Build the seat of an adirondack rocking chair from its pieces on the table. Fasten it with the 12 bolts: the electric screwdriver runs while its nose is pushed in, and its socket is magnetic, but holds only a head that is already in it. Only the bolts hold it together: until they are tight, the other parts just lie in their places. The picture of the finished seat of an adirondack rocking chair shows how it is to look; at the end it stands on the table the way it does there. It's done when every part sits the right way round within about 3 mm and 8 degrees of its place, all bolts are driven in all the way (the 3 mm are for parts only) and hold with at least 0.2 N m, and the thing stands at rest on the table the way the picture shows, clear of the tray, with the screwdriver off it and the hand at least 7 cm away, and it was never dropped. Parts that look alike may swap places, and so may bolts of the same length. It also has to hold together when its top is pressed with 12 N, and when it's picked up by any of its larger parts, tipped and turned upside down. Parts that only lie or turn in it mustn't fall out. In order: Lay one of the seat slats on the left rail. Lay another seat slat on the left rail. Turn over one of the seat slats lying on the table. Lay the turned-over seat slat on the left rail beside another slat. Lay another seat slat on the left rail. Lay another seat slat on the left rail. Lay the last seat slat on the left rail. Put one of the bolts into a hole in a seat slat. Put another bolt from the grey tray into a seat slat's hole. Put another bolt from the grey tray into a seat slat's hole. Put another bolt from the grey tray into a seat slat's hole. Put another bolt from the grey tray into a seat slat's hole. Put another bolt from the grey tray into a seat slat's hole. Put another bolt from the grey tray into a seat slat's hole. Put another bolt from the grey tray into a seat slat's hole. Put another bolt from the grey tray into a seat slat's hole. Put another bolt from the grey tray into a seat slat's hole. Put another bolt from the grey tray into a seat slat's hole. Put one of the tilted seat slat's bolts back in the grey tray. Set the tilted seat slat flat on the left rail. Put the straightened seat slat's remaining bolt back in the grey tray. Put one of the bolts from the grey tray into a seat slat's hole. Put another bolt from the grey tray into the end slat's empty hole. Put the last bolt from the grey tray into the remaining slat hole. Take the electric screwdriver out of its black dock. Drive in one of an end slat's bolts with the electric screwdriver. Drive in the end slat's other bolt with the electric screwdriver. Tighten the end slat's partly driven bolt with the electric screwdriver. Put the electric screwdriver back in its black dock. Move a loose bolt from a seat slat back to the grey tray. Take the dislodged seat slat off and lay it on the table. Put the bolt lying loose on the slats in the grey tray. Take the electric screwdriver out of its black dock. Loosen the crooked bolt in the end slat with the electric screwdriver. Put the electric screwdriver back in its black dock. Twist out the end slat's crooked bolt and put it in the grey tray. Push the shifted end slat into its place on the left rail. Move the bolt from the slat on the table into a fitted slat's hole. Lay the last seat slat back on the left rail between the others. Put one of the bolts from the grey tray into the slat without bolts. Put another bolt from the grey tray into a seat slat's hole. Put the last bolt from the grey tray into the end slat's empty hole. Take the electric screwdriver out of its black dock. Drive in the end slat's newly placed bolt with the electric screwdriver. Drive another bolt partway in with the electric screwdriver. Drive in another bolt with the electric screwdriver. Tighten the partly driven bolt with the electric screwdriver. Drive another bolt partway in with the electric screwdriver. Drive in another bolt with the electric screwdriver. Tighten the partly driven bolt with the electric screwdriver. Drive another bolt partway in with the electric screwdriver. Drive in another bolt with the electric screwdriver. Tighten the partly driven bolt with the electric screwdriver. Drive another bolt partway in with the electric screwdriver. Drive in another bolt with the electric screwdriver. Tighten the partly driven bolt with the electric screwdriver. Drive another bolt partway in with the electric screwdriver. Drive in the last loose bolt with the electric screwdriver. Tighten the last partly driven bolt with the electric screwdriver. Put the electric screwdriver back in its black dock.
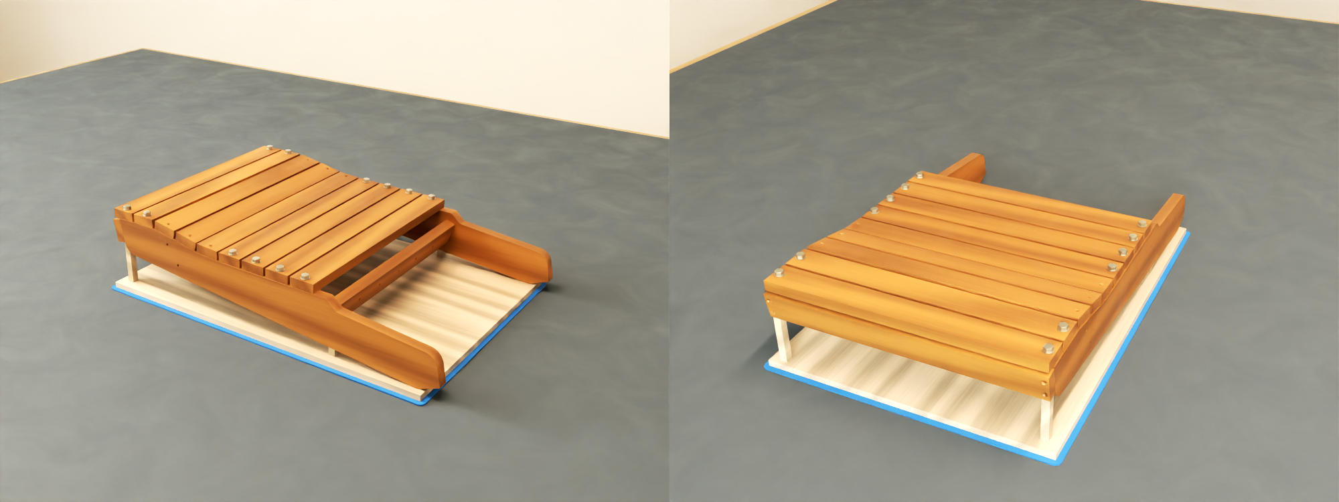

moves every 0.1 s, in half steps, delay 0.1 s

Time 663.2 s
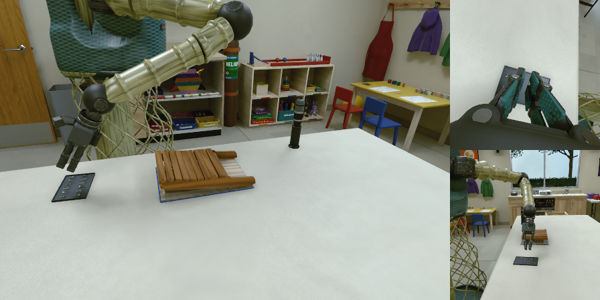C526 R380603440448584488477500597013e507504497

R511526479503506490500e486494465
R511542479505508486500
R509546481505508488500
R505540492503506492500
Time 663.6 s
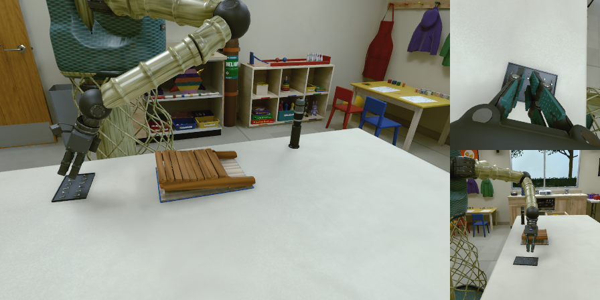C526 R382609436453588492481499598013e504502489

R504526498
hold
hold
hold
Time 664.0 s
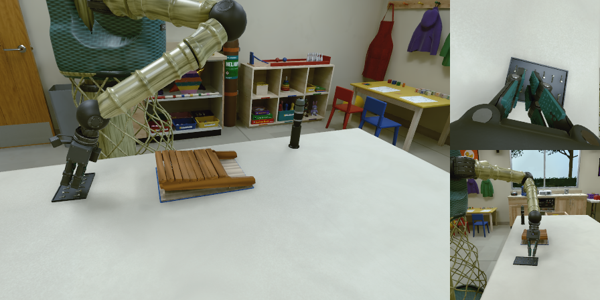C526 R383615434456590495484498599013e501503485

R500500502
R500500502
hold
hold
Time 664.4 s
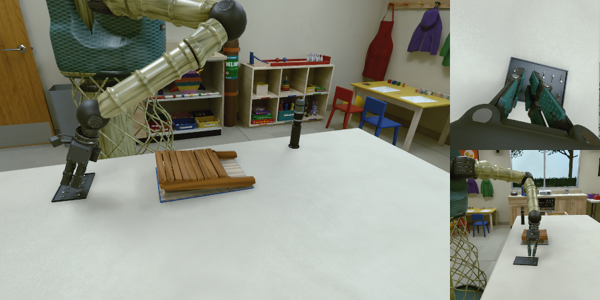C526 R383615434456590495484498599013e501503485

hold
hold
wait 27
R500500502500500504500e507510512
R502502502499498514500
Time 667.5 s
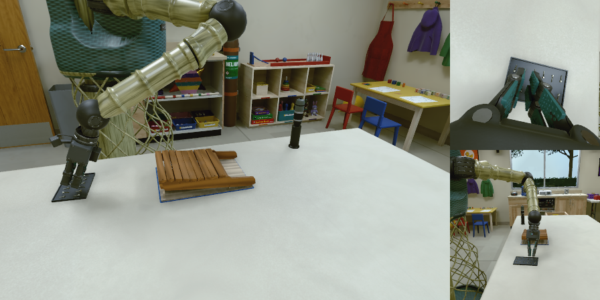C526 R383615434456590495484498599013e501503485

R506504502496498526500
R508504502494500530500
R508506503494500532500
R508506502494498532500
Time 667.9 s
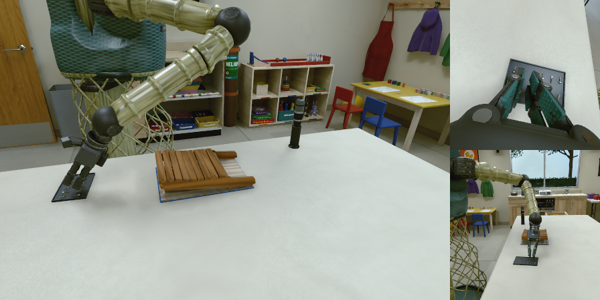C526 R384616435440580492484498599013e505508494

R508508500494498532500
R508508502494498530500
R506508504495500524500
R502508502
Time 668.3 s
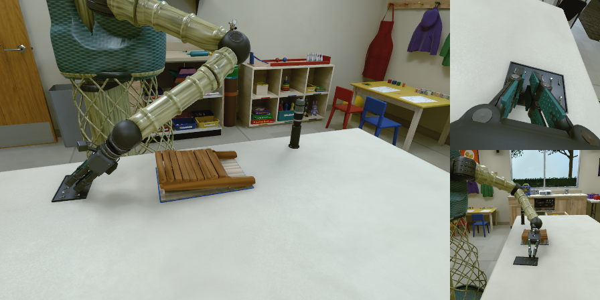C526 R386618435425566489483498599013e508526514

R500508500498500504500
R500506500
hold
R502500502
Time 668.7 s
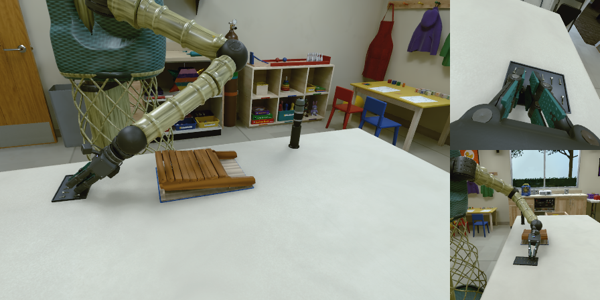C526 R386619435421561488484498599013e507533521

R500502500500500500487
hold
hold
hold
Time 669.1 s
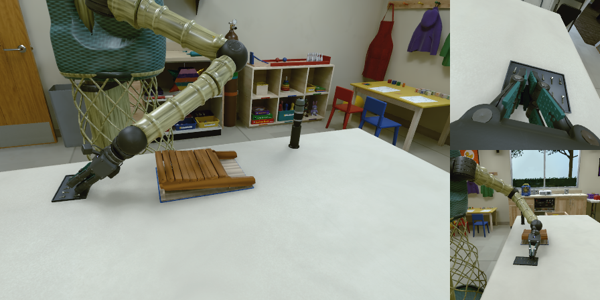C526 R386620435421561488484498599006e507534521

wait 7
R498486500e502490500
R500468500
R512450499508496498500e515450489
R528440496520492495500
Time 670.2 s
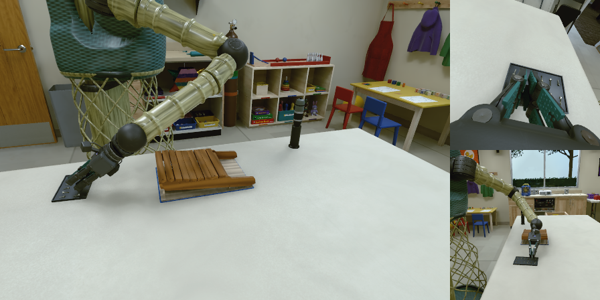C526 R386616435422561488484498599006e507531521

R548444491535486490500e522402463
R561458488549480487500
R569474486555474483500
R573482483555472479500e498392438
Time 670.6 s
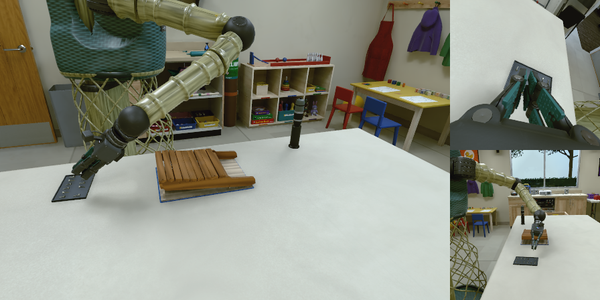C526 R396605433427568496472476593006e512511513

R577488483555470477500
R577488485553468475500
R577488483548468473500
R577490483548466469500e472406434
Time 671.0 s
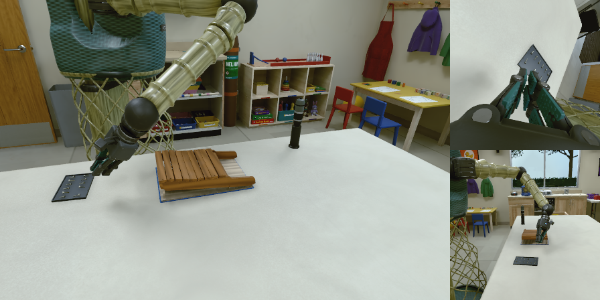C526 R412602430439578510447450568006e510489501

R575490485546466467500
R577488485542466465500
R577488485540464463500
R579488483540462461500e448426435
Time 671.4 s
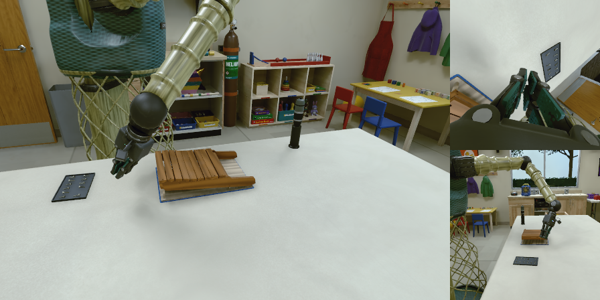C526 R429600426454585524421448533006e503469487

R581488485538462460500
R579488485533464458500
R579486485529464456500
R577490485527462456500e436458436
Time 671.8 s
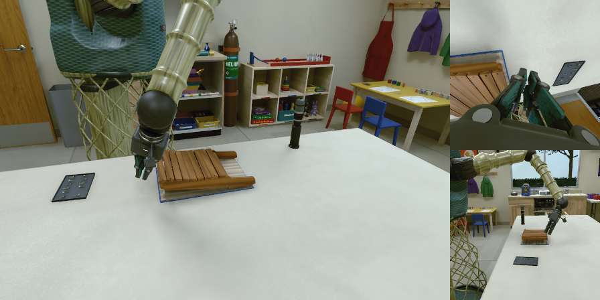C526 R444598423468588536406466500006e491454473

R571504486522470463500
R563522486514480473500
R542536491507490486500e484526473
R516538497
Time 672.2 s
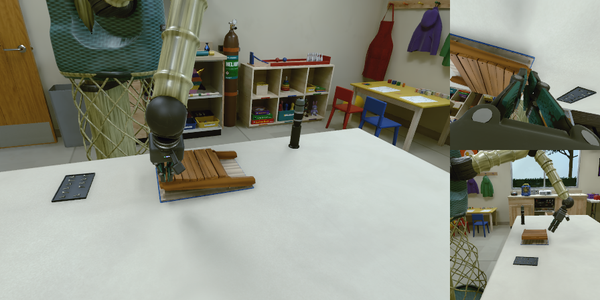C526 R462598419484587547404498471006e480450461

R502526502
hold
R498500502
R498498502500500498500
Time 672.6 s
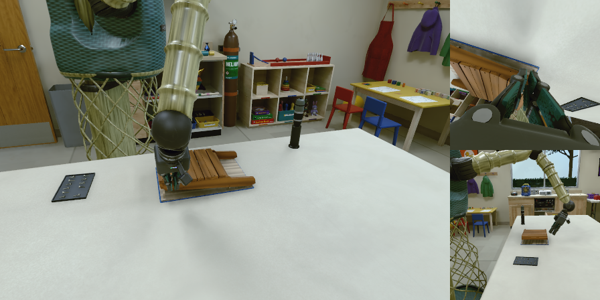C526 R464604418486587548405501470006e480455459

hold
R498500500500500500500
hold
hold
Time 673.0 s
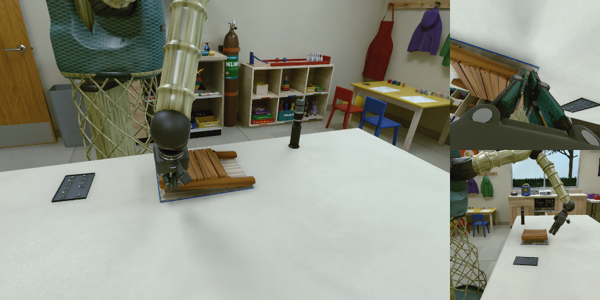C526 R464604418486587547405502470006e479454459

hold
hold
hold
R500498502
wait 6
R498500508
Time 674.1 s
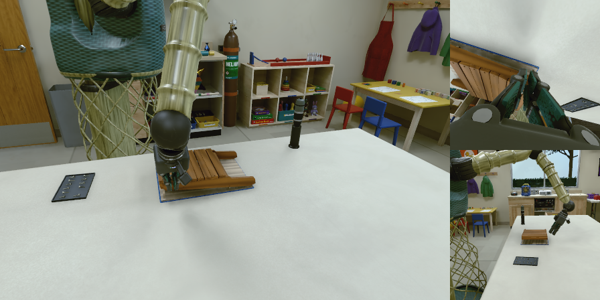C526 R464604418486587547405501470006e480454459

R495500514
R495500516
R497500514
R497500512e508500507
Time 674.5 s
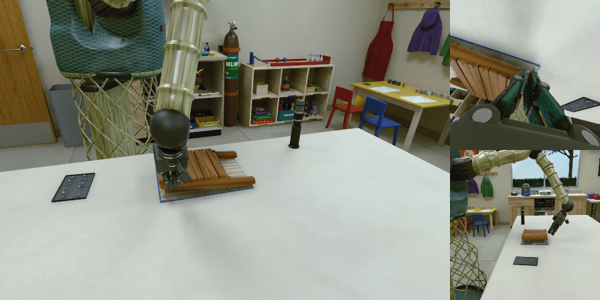C526 R463605421486587547405502470006e480454459

R497500510
hold
R500502504
hold
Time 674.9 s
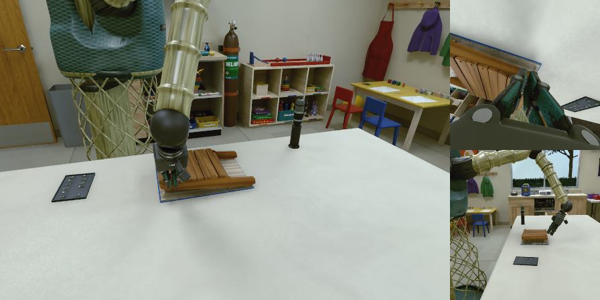C526 R463605423486587547405501470006e481454460

hold
hold
R498498502
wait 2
R500500504
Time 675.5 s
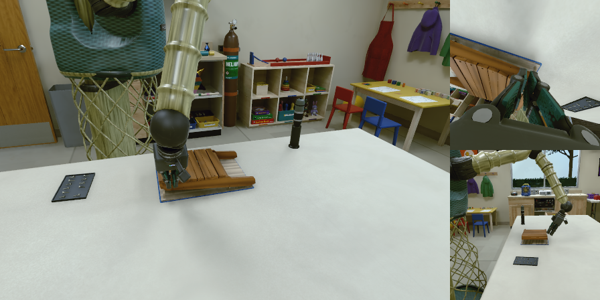C526 R462605423486587547405502470006e481454460

hold
R498502504
R498502502
hold
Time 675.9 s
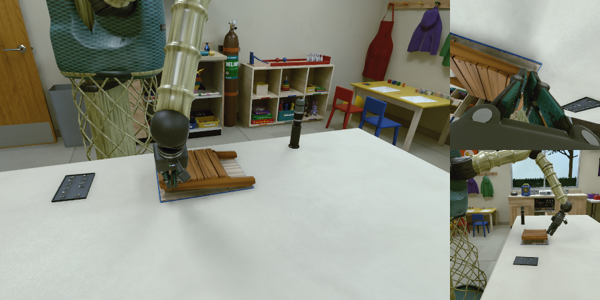C526 R462605423486587547405501470006e481454460

R500504500
hold
R500498502
hold
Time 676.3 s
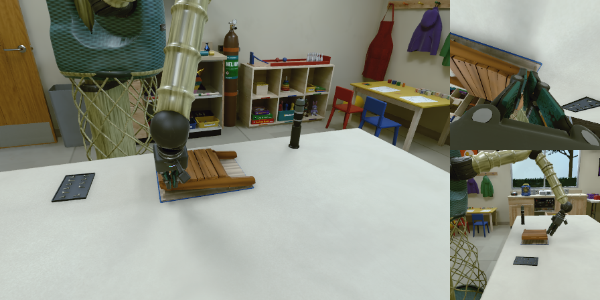C526 R462606423486587548405502470006e481455460

hold
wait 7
R500498500
R502498500
R502500500
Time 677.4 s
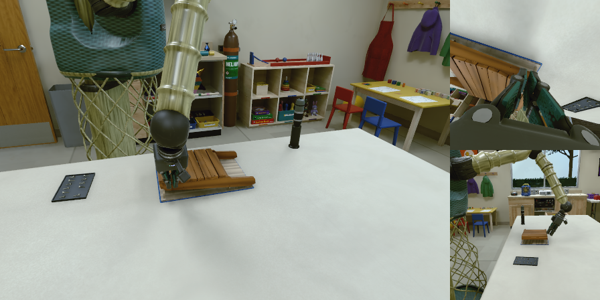C526 R462605423486587547405501470006e481454460

R502500500
hold
R500500504
hold
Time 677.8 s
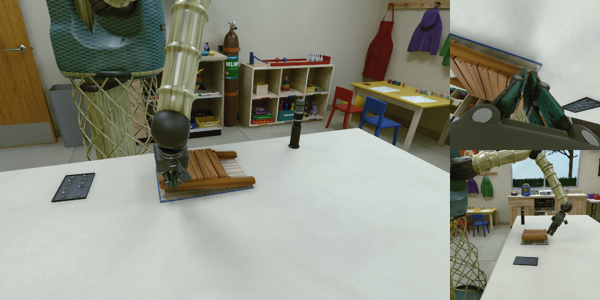C526 R463606423486587548405501470006e481454460

R498500504
R496500502
hold
R498500500
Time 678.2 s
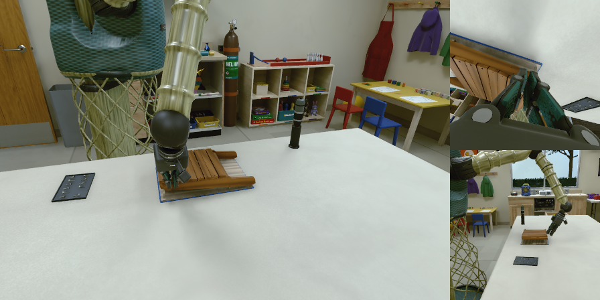C526 R462606423486587548405502470006e481454460

hold
R500498498
R502498498
hold
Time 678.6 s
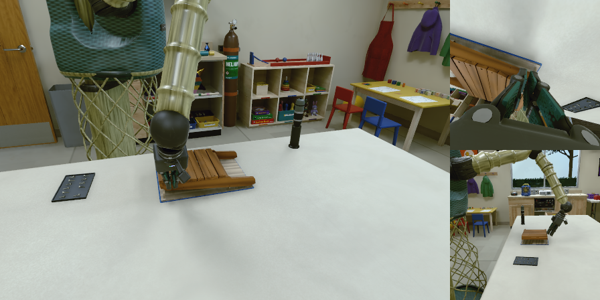C526 R462606423486587547405501470006e481454460

R500500504
hold
R500502502
R500502502
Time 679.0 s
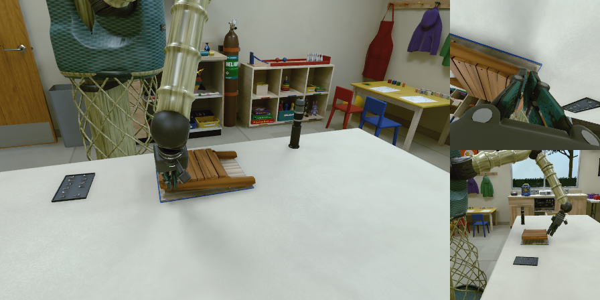C526 R463606423486587547405501470006e481454460

R500504502
hold
R500502502
R500502502
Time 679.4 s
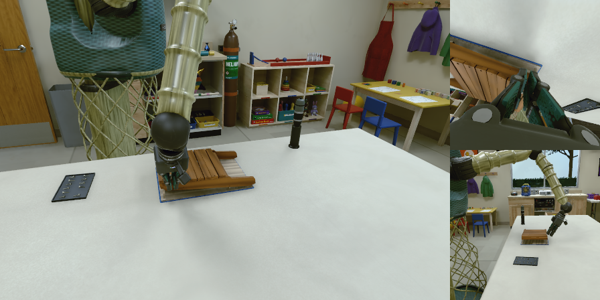C526 R463607423486587547405501470006e481455460

R500504502
hold
R500502500
hold
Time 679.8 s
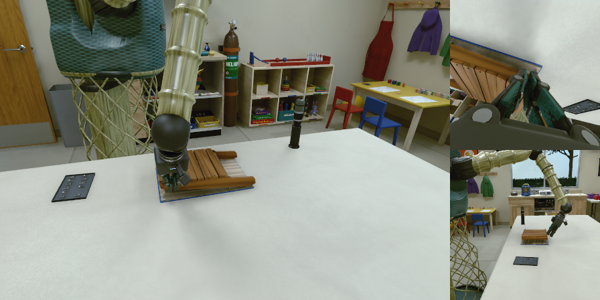C526 R463608423486587547405501470006e481456460

hold
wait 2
R500498502
hold
hold
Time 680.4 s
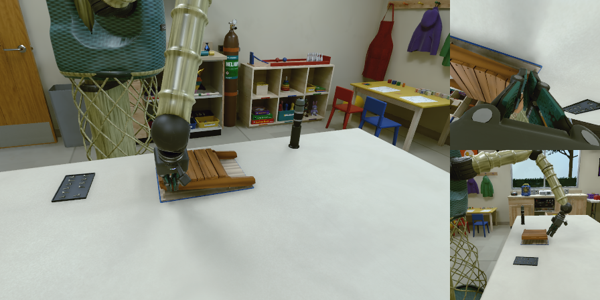C526 R463608423486587547405501470006e481456459

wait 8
R500498502500500500515
R500498502500500500507
hold
hold
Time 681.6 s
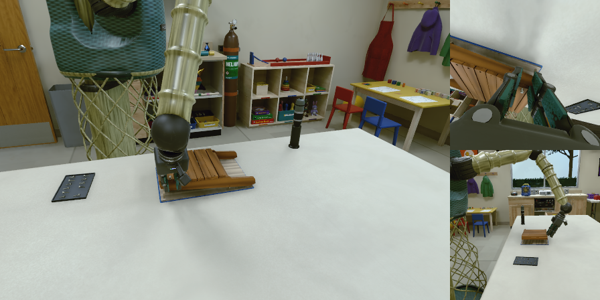C526 R463608423486587548405501470018e481456459

hold
hold
hold
hold
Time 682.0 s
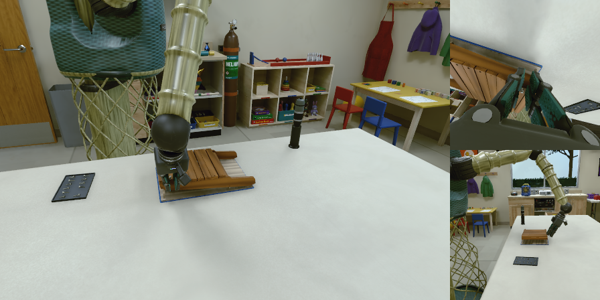C526 R463608423486587548405501470013e481456459

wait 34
R498496500
R498484500
R500472502
R500460502
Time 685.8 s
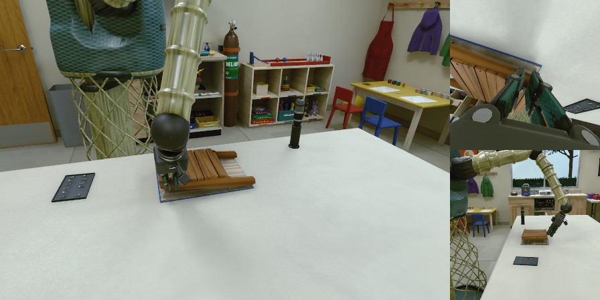C526 R462607423486587548405502470013e480455460

R500454502
R500460502e505472516
R500474502
R500488500
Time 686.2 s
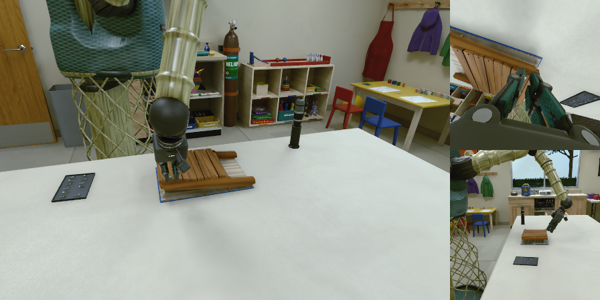C526 R463598423487587547405502470013e480448462

R500496500
hold
hold
hold
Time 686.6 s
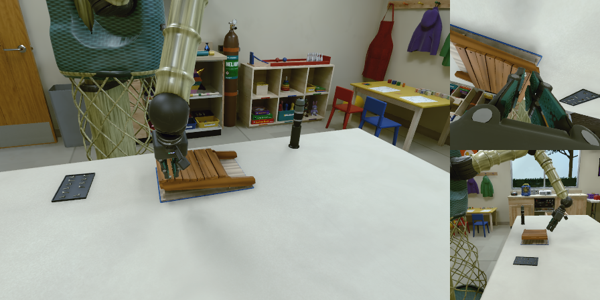C526 R463597423486587547405502470013e481447463

B502500502
R506498506 B508500508
R523500513500496500500 B516500517
R545500519498492502500 B525501528
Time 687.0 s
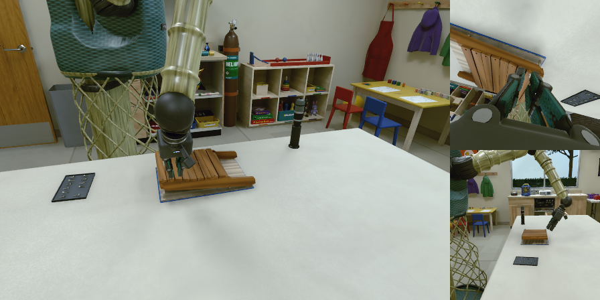C526 R465596424486587547405502469013e483447464

R556500527498492502500 B535501538
R558498532500492500500 B543502545
R546498531500492500500 B549502552
R540496530498492500500 B555503557
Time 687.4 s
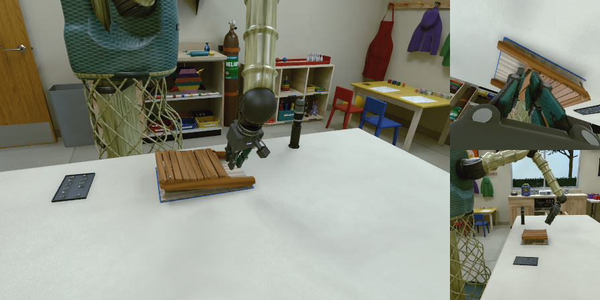C526 R515597440478587544412502452013e516446480

R532498528500494500500e518508529 B560504562
R530500526500494502500 B563504564
R519498521 B566504566
R509498513 B566504567
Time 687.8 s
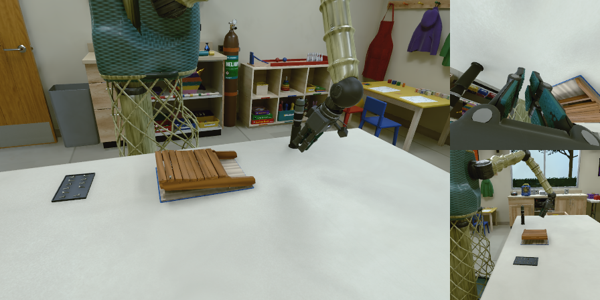C526 R575596473467587537426501433013e564447512

R502500508 B564504566
R498498500500500498500 B562504563
R491498491 B558503558
R487500481500502500500 B552503552
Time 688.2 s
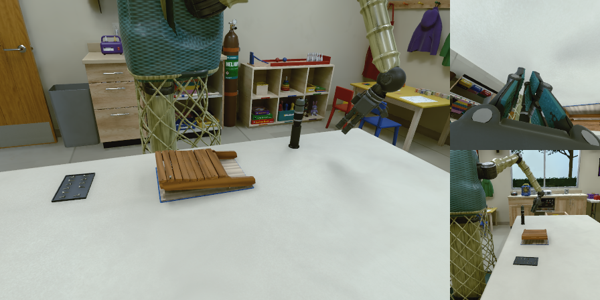C526 R625597514461587530441501419013e607447550

R480498475500504500500 B546502547
R480496473500506498500 B538502538
R476496463500508498500 B530502531
R473496458500508500500 B521501521
